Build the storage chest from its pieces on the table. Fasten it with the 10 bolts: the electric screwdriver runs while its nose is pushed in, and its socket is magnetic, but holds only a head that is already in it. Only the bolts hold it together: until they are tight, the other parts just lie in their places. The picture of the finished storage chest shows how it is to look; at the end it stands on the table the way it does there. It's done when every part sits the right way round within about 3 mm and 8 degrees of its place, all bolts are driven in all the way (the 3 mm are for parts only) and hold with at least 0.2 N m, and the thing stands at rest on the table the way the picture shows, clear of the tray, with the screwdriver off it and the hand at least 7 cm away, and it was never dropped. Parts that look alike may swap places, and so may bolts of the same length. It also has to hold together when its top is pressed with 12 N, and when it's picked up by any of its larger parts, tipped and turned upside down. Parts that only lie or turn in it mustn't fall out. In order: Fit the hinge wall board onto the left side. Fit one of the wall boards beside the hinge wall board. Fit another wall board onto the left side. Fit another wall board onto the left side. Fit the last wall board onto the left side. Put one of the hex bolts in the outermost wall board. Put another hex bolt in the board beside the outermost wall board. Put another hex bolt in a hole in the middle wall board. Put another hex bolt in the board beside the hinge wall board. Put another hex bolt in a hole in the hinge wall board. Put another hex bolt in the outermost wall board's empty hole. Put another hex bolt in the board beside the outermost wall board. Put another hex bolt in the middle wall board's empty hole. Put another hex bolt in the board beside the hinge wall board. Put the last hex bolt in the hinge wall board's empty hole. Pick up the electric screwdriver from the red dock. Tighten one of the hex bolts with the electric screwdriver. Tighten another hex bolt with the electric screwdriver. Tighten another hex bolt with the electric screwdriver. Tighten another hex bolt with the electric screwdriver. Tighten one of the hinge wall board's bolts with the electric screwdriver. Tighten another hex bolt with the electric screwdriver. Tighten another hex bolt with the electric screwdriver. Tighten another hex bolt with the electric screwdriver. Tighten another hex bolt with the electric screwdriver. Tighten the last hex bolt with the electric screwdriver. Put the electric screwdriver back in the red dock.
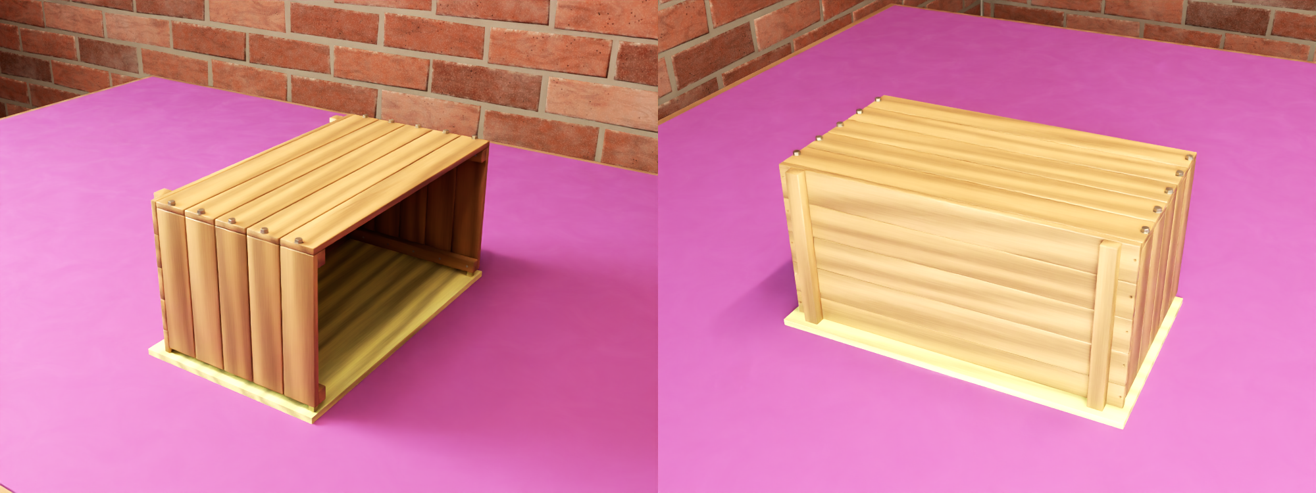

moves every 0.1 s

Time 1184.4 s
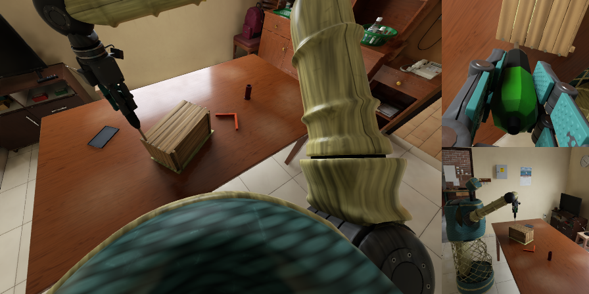C555 R423581345498600501585502448031e542509360 E483554

hold
hold
hold
hold
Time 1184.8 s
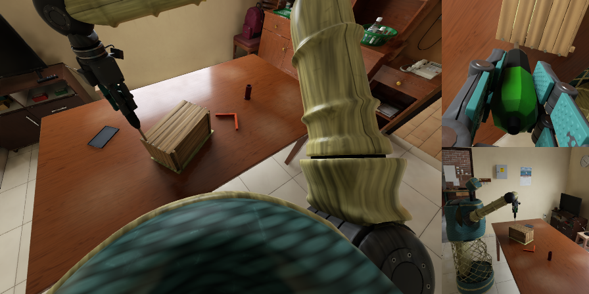C555 R423581345498600501585502448031e542509360 E483554

hold
hold
hold
hold
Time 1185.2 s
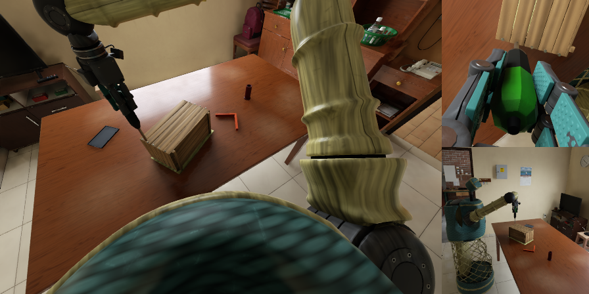C555 R423581345498600501585502448031e542509360 E483554

hold
hold
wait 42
R501498499
R505498497
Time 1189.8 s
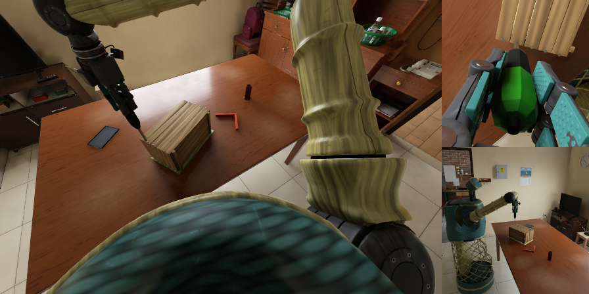C555 R423581345498600501585502448031e542509360 E483554

R509499494
R514500492e513500501
R517500491
R514500494
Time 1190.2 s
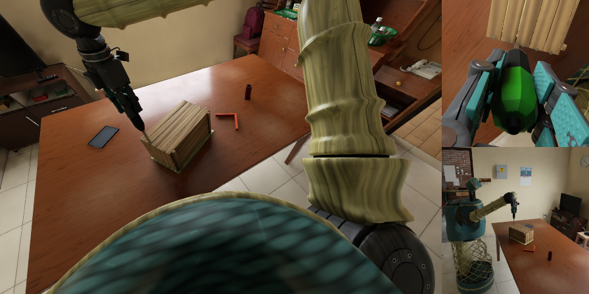C555 R429582342498600501585502448031e548508360 E483554

R507500496
R502502497
R500502498
R500502499
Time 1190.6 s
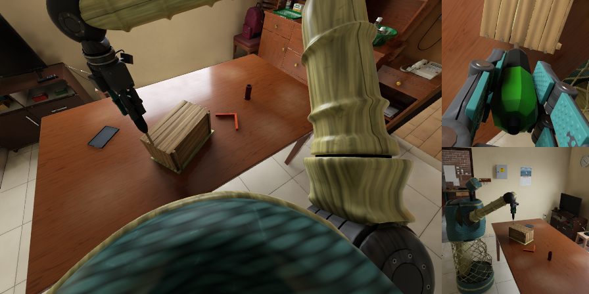C555 R431583341498600501585502448031e549508360 E483554

R500502500
R499504500
R499507500e498505503
R499507500
